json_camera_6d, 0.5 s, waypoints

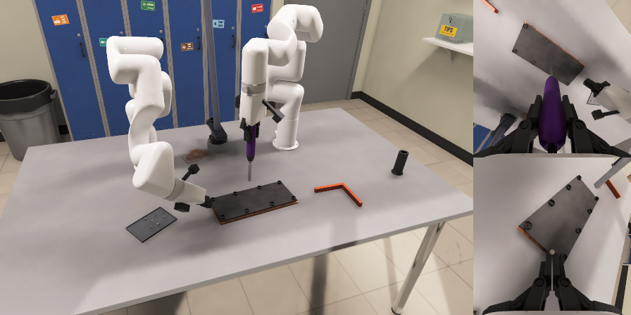R -107 154 1132, 60 36 71, 79 -12 -61, 2. L 49 -83 1091, -2 84 54, -54 45 -71, 30. Camera 816, 2 -84 -54
{"right": {"position": [-0.107, 0.154, 1.132], "rotation": [0.137, -0.924, 0.357, 0.787, -0.117, -0.606], "gripper": 0.002}, "left": {"position": [0.049, -0.083, 1.091], "rotation": [0.839, 0.304, -0.451, -0.543, 0.446, -0.712], "gripper": 0.030}}

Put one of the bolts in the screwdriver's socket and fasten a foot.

{"right": {"position": [-0.077, 0.145, 1.138], "rotation": [0.376, -0.925, 0.054, 0.668, 0.230, -0.708], "gripper": 0.000}, "left": {"position": [-0.021, -0.069, 1.071], "rotation": [0.854, 0.293, -0.431, -0.521, 0.452, -0.724], "gripper": 0.000}}
